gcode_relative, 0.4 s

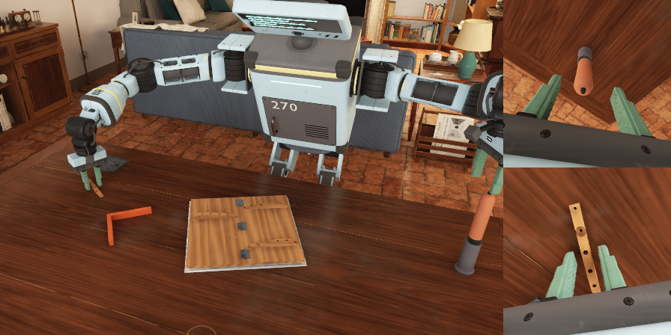R 518 -596 21, 0 0 -100, 87 -50 0, 30. L 507 545 275, 0 0 -100, -90 -44 0, 65. Base. Camera 1484 321 784, -82 -29 -50, -34 94 1

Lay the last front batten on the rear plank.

T1 G91 G1 X0.4 Y0.6 Z-4.7
